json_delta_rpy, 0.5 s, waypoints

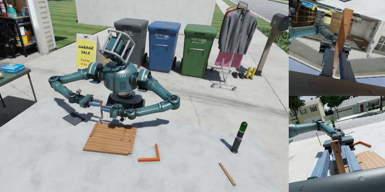R 381 -13 210, 0 100 0, 100 0 0, 34. L 382 12 177, 0 -100 1, 100 0 -1, 14. Base. Camera 1361 550 930, -83 -21 -51, -27 96 4

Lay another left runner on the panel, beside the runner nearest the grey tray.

{"right": {"position": {"x": -0.1, "y": -18.6, "z": 0.1}, "rotation": {"roll": -0.4, "pitch": -0.3, "yaw": 0.0}}, "left": {"position": {"x": 0.4, "y": 10.8, "z": -0.7}, "rotation": {"roll": 1.0, "pitch": -0.6, "yaw": 0.0}, "grip": 0.00}, "base": {"forward": 0.0, "left": 0.1, "turn_left": 0.0}}
